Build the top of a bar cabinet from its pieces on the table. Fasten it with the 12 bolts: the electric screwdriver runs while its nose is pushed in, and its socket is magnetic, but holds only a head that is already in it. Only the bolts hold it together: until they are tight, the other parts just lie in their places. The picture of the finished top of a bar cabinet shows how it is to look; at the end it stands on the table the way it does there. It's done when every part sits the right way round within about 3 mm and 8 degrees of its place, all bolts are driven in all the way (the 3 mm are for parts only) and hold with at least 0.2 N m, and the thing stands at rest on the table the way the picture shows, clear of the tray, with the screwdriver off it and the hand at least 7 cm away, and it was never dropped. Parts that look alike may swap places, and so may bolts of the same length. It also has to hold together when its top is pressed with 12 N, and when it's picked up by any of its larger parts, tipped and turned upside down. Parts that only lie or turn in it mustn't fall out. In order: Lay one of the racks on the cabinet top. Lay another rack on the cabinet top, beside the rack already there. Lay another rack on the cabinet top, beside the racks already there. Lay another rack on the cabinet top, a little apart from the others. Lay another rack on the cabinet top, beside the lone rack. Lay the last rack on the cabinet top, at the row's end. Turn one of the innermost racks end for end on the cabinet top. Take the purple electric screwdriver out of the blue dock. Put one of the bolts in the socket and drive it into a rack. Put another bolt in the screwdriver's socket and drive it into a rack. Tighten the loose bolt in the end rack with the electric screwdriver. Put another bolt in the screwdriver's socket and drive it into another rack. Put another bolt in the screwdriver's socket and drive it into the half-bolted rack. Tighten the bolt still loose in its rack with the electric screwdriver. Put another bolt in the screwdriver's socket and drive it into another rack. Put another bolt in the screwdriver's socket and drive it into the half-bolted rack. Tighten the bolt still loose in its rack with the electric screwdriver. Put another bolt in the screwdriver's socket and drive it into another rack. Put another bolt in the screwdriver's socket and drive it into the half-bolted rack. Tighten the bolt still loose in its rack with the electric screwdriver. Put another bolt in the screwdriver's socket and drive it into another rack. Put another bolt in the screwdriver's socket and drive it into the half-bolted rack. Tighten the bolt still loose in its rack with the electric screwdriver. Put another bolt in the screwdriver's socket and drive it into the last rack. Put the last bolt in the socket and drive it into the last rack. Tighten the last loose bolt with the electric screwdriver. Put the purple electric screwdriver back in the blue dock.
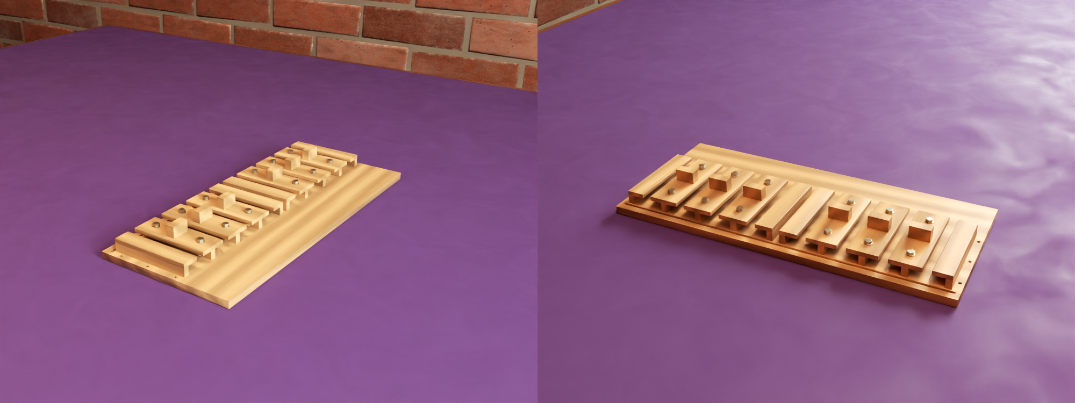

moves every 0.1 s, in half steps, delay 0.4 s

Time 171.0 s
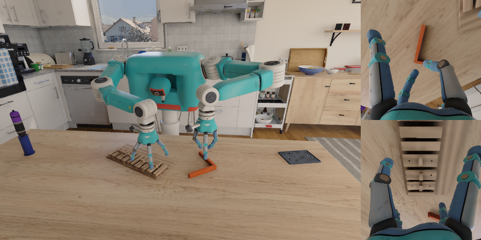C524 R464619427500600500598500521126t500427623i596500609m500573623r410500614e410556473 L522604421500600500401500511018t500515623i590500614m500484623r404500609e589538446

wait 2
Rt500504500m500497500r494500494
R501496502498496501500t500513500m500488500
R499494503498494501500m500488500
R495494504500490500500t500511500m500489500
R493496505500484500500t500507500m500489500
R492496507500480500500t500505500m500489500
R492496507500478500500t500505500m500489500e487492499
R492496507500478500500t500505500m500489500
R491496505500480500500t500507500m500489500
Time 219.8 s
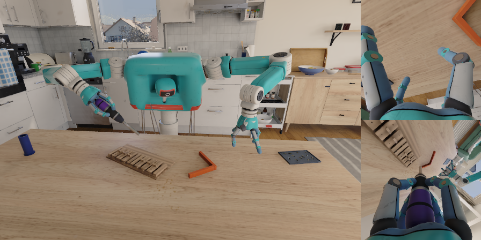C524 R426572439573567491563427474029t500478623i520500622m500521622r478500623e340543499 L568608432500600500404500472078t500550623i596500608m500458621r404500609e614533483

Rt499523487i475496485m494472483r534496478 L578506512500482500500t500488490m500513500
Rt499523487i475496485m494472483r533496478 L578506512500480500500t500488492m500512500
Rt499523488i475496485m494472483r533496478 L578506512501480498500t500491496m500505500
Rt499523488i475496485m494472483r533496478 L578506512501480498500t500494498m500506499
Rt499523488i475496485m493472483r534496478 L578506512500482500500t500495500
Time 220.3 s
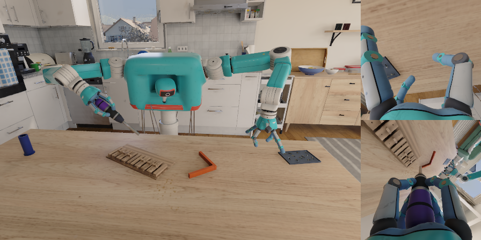C524 R426572439573567491563427474029t500478623i520500622m500521622r478500623e340543499 L589611435499600500411499455047t500536617i596500608m500475611r404500609e618529495

Rt499523487i475496485m493472483r534496478 L578506512498482499500t500495500
Rt499523487i475496485m493472483r534496478 L578506512498482499500t500493500
Rt499523487i475496485m493472483r533496478 L578506512500480500500
Rt499523487i475496485m493472483r533496478 L576506512500480500500t500495500
Rt499523487i475496485m493472483r533496478 L572508511500482500500t500495500
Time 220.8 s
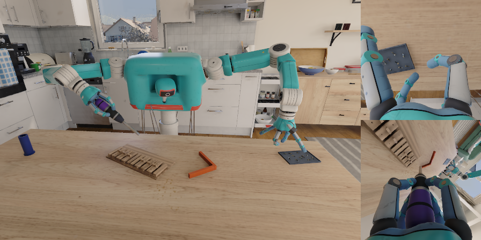C524 R426572439573567491563427474029t500478623i520500622m500521622r478500623e340543499 L610613438500600500420500440025t500524611i596500608m500486611r404500609e620526501

Rt499523488i475496485m493472483r534496478 L566506511500484500500t500495500
Rt499523488i475496486m493473484r534496478 L548504508501488498500t500499499i498500501m500503499r501500501
Rt499523488i476496486m493473483r533496478 L527500506499494498500t500500498i495500504m500503498r503500502
Rt499523487i476496485m493473483r533496478 L512498503t500499500i501500500m500500501r500500499
Rt499523488i476496486m493473484r534496478 Lm500498501r499500499
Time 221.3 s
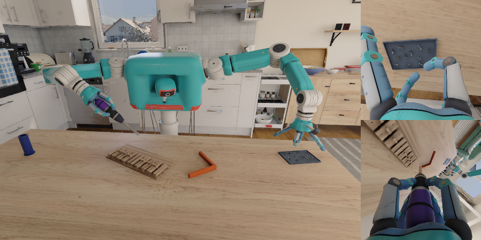C524 R426572439573567491563427474029t500478623i520500622m500521622r478500623e340543499 L630616441499600500432500427015t500516611i596500608m500487611r404500609e620526504

Rt499523488i476496486m493473484r534496478 Lt500499501
Rt499523488i476495486m493473484r534496478
Rt499523488i476495486m493473484r534496478
Rt499523488i476495486m493473484r534496478
Rt499523488i476495486m493473484r534496478
Rt499523488i476495486m493473484r534496478
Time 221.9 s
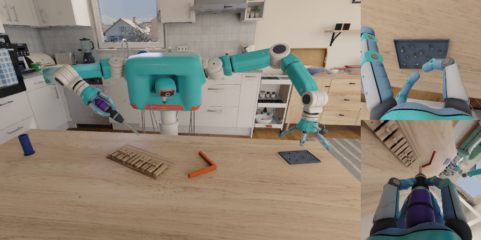C524 R426572439573567491563427474029t500478623i520500622m500521622r478500623e340543499 L636617442500600499435500424013t500513611i596500608m500487611r404500608e620527503

Rt499523488i476495486m493473484r534496478
Rt499523488i476495486m493473484r534496478
Rt499523488i476495486m493473484r534496478
Rt499523488i476495486m493473484r534496478
Rt499523488i476495486m493473484r534496478
Rt499523488i476495486m493473484r534496478
Rt499523487i476495486m493473484r534496478
Rt499523487i476495486m492473484r534496478
Rt499523487i476495486m492473484r534496478
Rt499523488i476495486m492473484r534496478
Rt499523488i476495486m492473484r534496478
Rt499523488i476495486m492473484r534496478
Rt499523488i476495486m492473484r534496478
Rt499523488i476495486m492473484r534496478
Rt499523488i476495487m492473484r534495478
Rt499523487i477495486m492473484r534495478
Rt499523487i477495486m492473484r534495477
Rt499523487i477495486m492473484r534495477
Rt499523487i477495486m492474484r534495477
Rt499523488i477495487m492474484r534495478
Rt499523488i477495487m492474484r534495478
Rt499523488i477495487m492474484r534495478
Rt499523488i477495487m492474485r534495478
Rt499523488i477495487m492474485r534495478 L501498502500506500500
Rt499523488i477495487m492474485r534495478 L500500500500512500500
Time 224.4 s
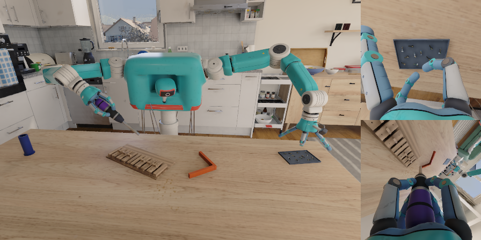C524 R426572439573567491563427474029t500478623i520500622m500521622r478500623e340543499 L635617442500600499435500424013t500513611i596500608m500487611r404500608e620526503

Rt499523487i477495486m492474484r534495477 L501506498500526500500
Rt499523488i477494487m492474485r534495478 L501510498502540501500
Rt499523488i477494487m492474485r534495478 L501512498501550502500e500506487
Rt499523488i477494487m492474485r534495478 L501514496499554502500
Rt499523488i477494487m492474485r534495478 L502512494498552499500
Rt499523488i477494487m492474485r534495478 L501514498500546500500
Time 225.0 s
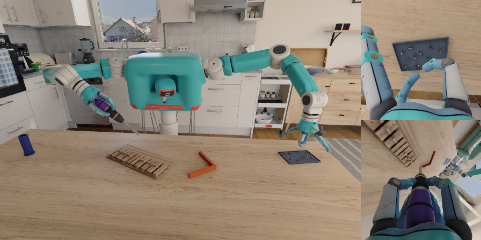C524 R426572439573567491563427474029t500478623i520500622m500521622r478500623e340543499 L636618441500600500425500434013t500513611i596500608m500487611r404500608e620527503

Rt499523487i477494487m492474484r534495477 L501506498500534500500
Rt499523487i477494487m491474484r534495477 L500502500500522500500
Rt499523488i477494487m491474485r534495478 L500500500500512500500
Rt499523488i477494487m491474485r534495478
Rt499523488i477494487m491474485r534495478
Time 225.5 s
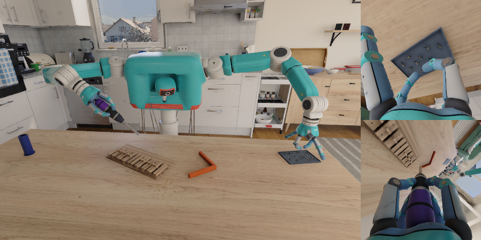C524 R426572439573567491563427474029t500478623i520500622m500521622r478500623e340542500 L636622440500600500404500471013t500513611i596500608m500487611r404500608e620530500

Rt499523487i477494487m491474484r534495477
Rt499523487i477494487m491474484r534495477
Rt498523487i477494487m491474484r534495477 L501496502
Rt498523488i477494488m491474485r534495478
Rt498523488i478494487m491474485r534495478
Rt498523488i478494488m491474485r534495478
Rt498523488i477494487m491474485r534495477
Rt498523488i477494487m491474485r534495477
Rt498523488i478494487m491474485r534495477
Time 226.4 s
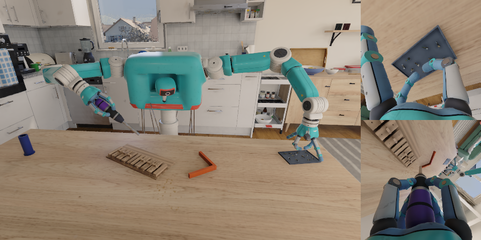C524 R426572439573567491563427474029t500478623i520500622m500521622r478500623e340542499 L636623440500600500402500481013t500513611i596500608m500487611r404500608e620530500

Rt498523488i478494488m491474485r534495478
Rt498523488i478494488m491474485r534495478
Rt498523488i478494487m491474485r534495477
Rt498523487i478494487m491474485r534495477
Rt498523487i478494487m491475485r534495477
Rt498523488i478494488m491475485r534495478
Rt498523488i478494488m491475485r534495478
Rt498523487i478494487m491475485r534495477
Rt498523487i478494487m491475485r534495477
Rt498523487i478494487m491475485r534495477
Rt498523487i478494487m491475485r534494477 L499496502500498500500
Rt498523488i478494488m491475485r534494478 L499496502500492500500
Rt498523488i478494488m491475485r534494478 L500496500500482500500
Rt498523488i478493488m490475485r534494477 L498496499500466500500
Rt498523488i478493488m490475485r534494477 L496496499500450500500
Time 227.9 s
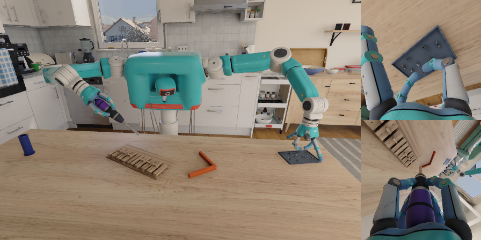C524 R426572439573567491563427474029t500479623i520500622m500521622r478500623e340542499 L636623440500600500402500481013t500513611i596500608m500487611r404500608e620530500

Rt498523488i478493488m490475485r534494477 L496496499500440500500
Rt498523488i478493488m490475486r534494478 L496496499500438500500
Rt498523488i478493488m490475486r534494478 L496498499498438499500
Rt498523488i478493488m490475485r534494477 L496498499498436499500
Rt498523488i478493488m490475485r534494477 L496496499500436500500
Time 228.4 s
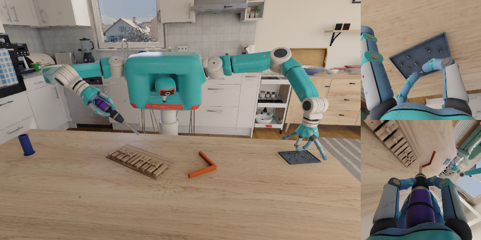C524 R426572439573567491563427474029t500478623i521500622m500521622r478500623e340542499 L635623440500600500412500452013t500513611i596500608m500487611r404500608e620531500

Rt498523488i478493488m490475485r534494477 L496496499500436500500
Rt498523488i478493488m490475486r534494478 L496496499500436500500
Rt498523488i478493488m490475486r534494478 L496496499500436500500
Rt498523488i478493488m490475486r534494478 L496496499500438500500
Rt498523488i478493488m490475485r534494477 L496498499500438500500
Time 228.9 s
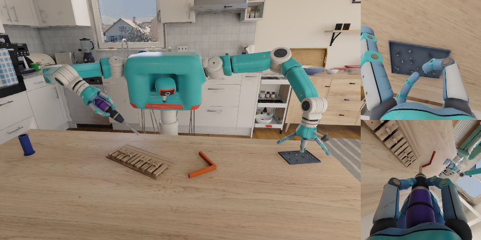C524 R426572439573567491563427474029t500479623i521500622m500521622r478500623e340542499 L634623439499600500453499411013t500513611i596500608m500487611r404500608e620531499

Rt498523487i478493488m490475485r534494477 L496498499500436500500
Rt498523488i478493488m490475486r534494478 L497496497500436500500
Rt498523488i478493488m490475486r534494478 L497496497500436500500
Rt498523488i478493488m490475486r534494478 L496496499500436500500e496494493
Rt498523488i478493488m490475486r534494477 L496496499500436500500
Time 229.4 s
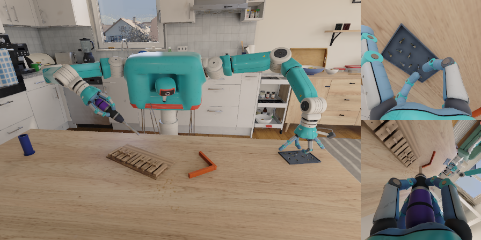C524 R426572439573567491563427474029t500479623i521500622m500521622r478500623e340542499 L633623438499600499511500401013t500513611i596500608m500487611r404500608e620531499

Rt498523488i478493488m490475486r534494477 L497494497500438500500
Rt498523488i478493488m490475486r534494478 L496496499500438500500
Rt498523488i478493488m490475486r534494478 L496498499500436500500
Rt498523488i478493488m490475486r534494478 L496496499500436500500
Rt498523488i478493488m490475486r534494477 L496496499500438500500
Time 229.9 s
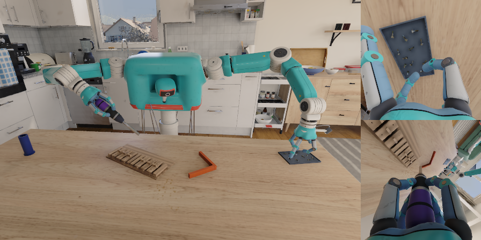C524 R426572439573567491563427474029t500479623i521500622m500521622r478500623e340543499 L632623437500600499565500424013t500513611i596500608m500487611r404500608e620530498

Rt498523488i478493488m490475486r534494477 L496496499500438500500
Rt498523488i478493488m490475486r534494477 L496496499500436500500
Rt498523488i478493488m490475486r534494478 L496498499500436500500
Rt498523488i478493488m490475486r534494478 L496498499500436500500
Rt498523488i478493488m490475486r534494477 L496496499500440500500
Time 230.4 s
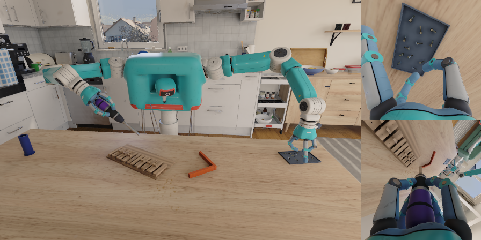C524 R426572439573567491563427474029t500479623i521500622m500521622r478500623e340543499 L631623436500600499596500472013t500513611i596500608m500487611r404500608e620530497

Rt498523488i478493488m490475486r534494477 L496496499500444500500
Rt498523488i478493488m490475486r534494477 L496496499500458500500
Rt498523488i478493488m490475486r534494478 L498498499500474500500
Rt498523488i478493488m490475486r534494478 L499498502500488500500
Rt498523487i478493488m490475486r534494477 L499496502500496500500
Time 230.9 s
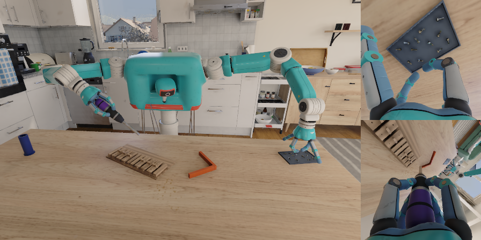C524 R426572439573567491563427474029t500479623i521500622m500521622r478500623e340543499 L630623436500600499596500529013t500513611i596500608m500487611r404500608e619530497

Rt498523488i478493488m490476486r534494477
Rt498523488i478493488m490476486r534494477
Rt498523488i478493488m490476486r534494478
Rt498523487i478493488m490475486r534494477
Rt498523487i478492488m490475486r534494477
Rt498523487i478492488m490476486r534494477
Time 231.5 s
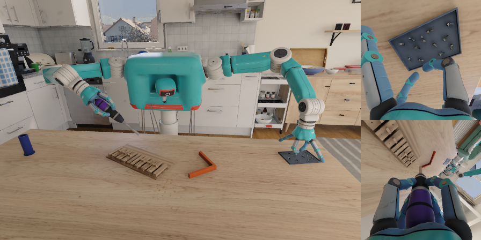C524 R426572439573567491563427474029t500479623i521500622m500521622r478500623e340543499 L629623435500600500589500546013t500513611i596500608m500487611r404500608e619531497

Rt498523488i478492488m490476486r534494478
Rt498523488i478492488m490476486r534494478
Rt498523487i478492488m490476486r534494477
Rt498523487i478492488m490476486r534494477
Rt498523487i478492488m490476486r534493477
Rt498523488i478492488m490476486r534493478
Rt498523488i478492488m490476486r533493478
Rt498523487i478492488m490476486r534493477
Rt498523487i478492488m490476486r534493477
Rt498523487i478492488m490476486r534493477
Rt498523488i478492488m490476486r533493478
Rt498523488i478492488m490476486r533493478
Rt498523487i478492488m490476486r534493477
Rt498523487i478492488m490476486r534493477
Rt498523487i478492488m490476486r534493477
Rt498523488i478492488m490476486r533493478
Rt498523488i478492488m490476486r533493478
Rt498523487i478492488m490476486r534493477
Rt498523487i478492488m490476486r534493477
Rt498523487i478492488m490476486r534493477 L501498502
Rt498523488i478492488m490476486r533493478 L502502501
Rt498523488i478492488m490476486r533493478 L500508500
Rt498523487i478492488m490476486r534493477 L498520501500502500500
Rt498523487i478492488m490476486r534493477 L499528502500504500500
Rt498523487i478492488m490476486r534493477 L500530500
Rt498523488i478492488m490476486r533493478 L501528498500502500500
Rt498523488i478492488m490476486r533493478 L500522500498502499500
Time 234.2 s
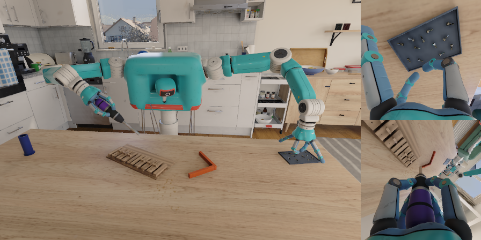C524 R426572439573567491563427474029t500479623i521500622m500521622r478500623e340543499 L629624435500600500589500545013t500513611i596500608m500487611r404500608e619531496

Rt498523487i478492488m490476486r534493477 L501516502
Rt498523487i478492488m490476486r534493477 L499510502500502500500
Rt498523487i478492488m490476486r534493477 L500508500
Rt498523487i478492488m490476486r533493477 L500504500
Rt498523487i478492488m490476486r533493477 L499502502
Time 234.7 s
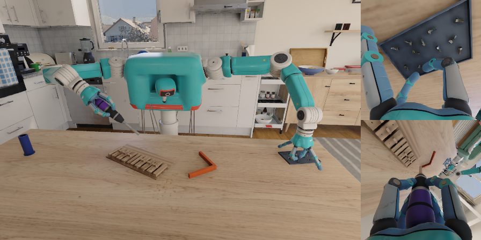C524 R426572439573567491563427474029t500479623i521500622m500521622r478500623e340543499 L629632435500600499590500543013t500513611i596500608m500487611r404500608e619536493

Rt498523488i478492488m490476486r533493478
Rt498523488i478492488m490476486r533493478
Rt498523488i478492488m490476487r533493479
Rt498523487i478492488m490476486r533493478 Lt500500501
Rt498523487i478492488m490476486r533493478
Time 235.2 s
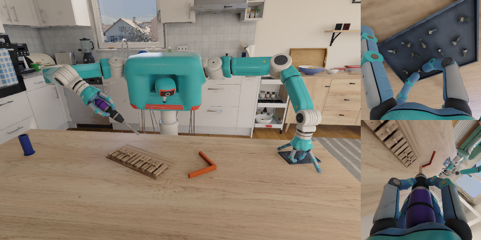C524 R426572439573567491563427474029t500479623i521500622m500521622r478500622e340543499 L629635435500600499591500542013t500513611i596500608m500487611r404500608e619537492

Rt498523487i478492488m490476486r533493478 Lt500497501m500503501
Rt498523487i478492488m490476486r533493478 Lt500496501m500504501
Rt498523487i478492488m490476486r533493478 Lt500496500m500504500
Rt498523488i478492488m490476487r533493479 Lt500495500m500505500
Rt498523488i478492488m490476487r533493479 Lt500495500m500505500
Rt498523487i478492488m490476486r533493478
Rt498523487i478492488m490476486r533493478 Lt500499499m500502499
Rt498523487i478492488m490476486r533493478 Lt500498498i497500503m500504497r503500503
Rt498523488i478492488m490476487r533493479 Li495500504r505500504
